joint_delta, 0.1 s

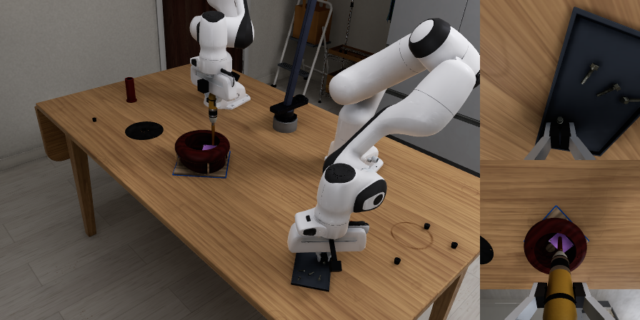R joints 35 0 14 134 0 46 49, 392 17 237, 1 0 -100, 0 100 0, 30. L joints -90 48 53 131 -66 40 -115, 477 601 16, -3 -4 -100, 79 -62 0, 2. Camera 1236 1090 859, -57 -63 -53, -75 66 3

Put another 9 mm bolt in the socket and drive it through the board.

R504492505511504498507470 L500500500500500500500498
